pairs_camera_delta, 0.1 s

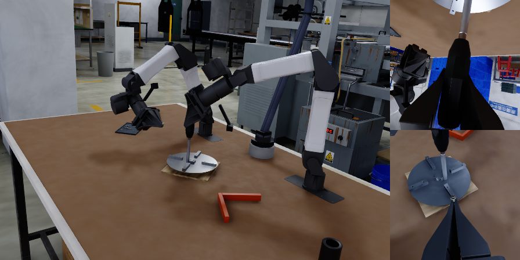R -126 -21 1316, 51 73 -46, -66 0 -75, 1. L -23 -22 1226, -82 47 33, -21 29 -93, 29. Camera 531, 6 -95 -31

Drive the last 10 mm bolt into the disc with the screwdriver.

R: position x=+0 y=+0 z=+0 grip=-1 | L: position x=+0 y=+0 z=+0 rotation rx=+0.1 ry=+0.2 rz=+0.1 grip=-10
